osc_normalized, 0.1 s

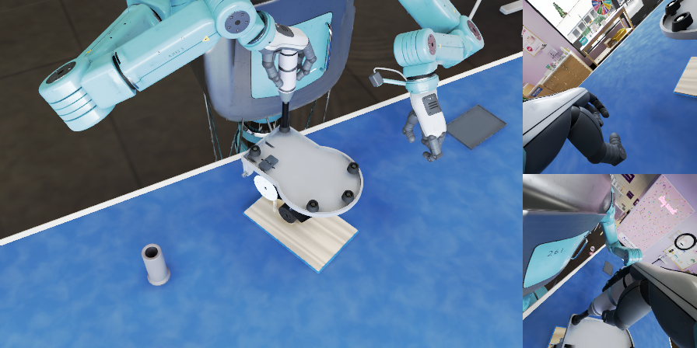R 303 -103 337, -2 6 -100, 1 100 6, 25, tips 5 29 122, 25 68 125, 7 70 125. L 447 155 143, 0 0 -100, -100 0 0, 21, tips 17 -22 106, 17 -72 108, 7 -43 74. Base. Camera 963 -477 980, -56 28 -78, 44 90 0

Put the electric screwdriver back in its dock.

[-0.006, 0.003, 0.038, 0.000, 0.000, 0.000, 0.77, -0.006, -0.006, 0.006, 0.001, 0.007, 0.006, -0.003, 0.009, 0.006, 0.000, 0.000, 0.000, 0.000, 0.000, 0.000, 0.56, 0.000, 0.000, 0.000, 0.000, 0.000, 0.000, 0.000, 0.000, 0.000, 0.000, 0.000, 0.000]
